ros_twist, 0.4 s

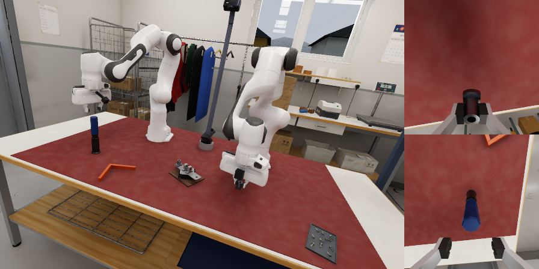R 450 -533 262, 0 0 -100, 99 -14 0, 56. L 515 297 113, -1 1 -100, 24 97 0, 18. Camera 1262 304 576, -90 -25 -35, -31 94 13

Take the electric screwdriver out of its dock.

right_twist: {linear: {x: 0.000, y: 0.000, z: 0.000}, angular: {x: 0.00, y: 0.00, z: 0.00}}
right_gripper: {position: 0.056}
left_twist: {linear: {x: -0.061, y: -0.231, z: 0.000}, angular: {x: -0.01, y: 0.00, z: -0.14}}
left_gripper: {position: 0.000}
